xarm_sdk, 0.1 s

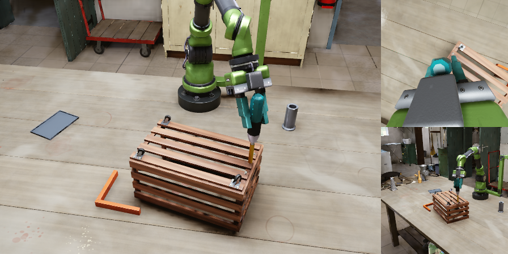R 498 205 289, 44 27 -86, 51 -86 -1, 34. Camera 1207 175 805, -78 -14 -61, -16 99 -1
arm.set_servo_cartesian([498.2, 205.2, 288.8, -179.2, -31.1, 30.1])
arm.set_gripper_position(306)

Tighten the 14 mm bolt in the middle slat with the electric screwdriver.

arm.set_servo_cartesian([498.2, 205.3, 283.2, -179.0, -30.9, 29.9])
arm.set_gripper_position(0)
